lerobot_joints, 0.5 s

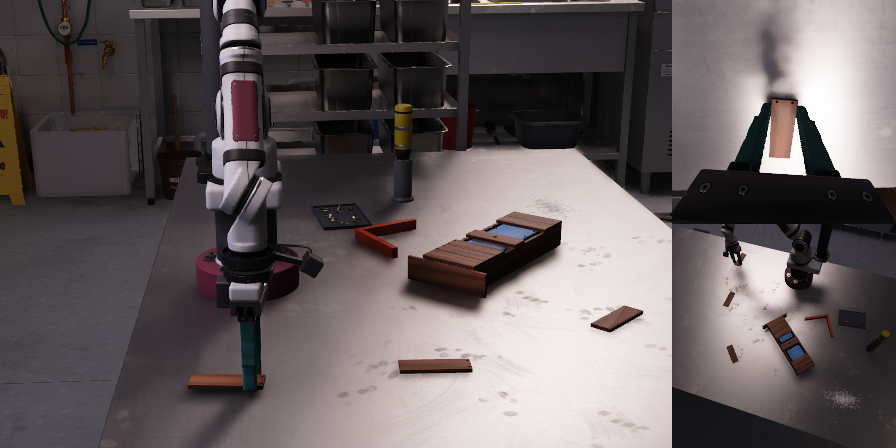R joints 88 42 108 -8 34 89, 13 -386 21, 0 0 -100, -11 -99 0, 32. Camera 49 -1636 621, 6 95 -30, 100 -6 -1
{"j1.pos": 88.3, "j2.pos": 42.1, "j3.pos": 108.3, "j4.pos": -8.4, "j5.pos": 33.9, "j6.pos": 89.4, "grip.pos": 41}

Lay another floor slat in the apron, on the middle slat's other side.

{"j1.pos": 77.6, "j2.pos": 31.2, "j3.pos": 114.2, "j4.pos": -9.8, "j5.pos": 40.3, "j6.pos": 89.5, "grip.pos": 37}
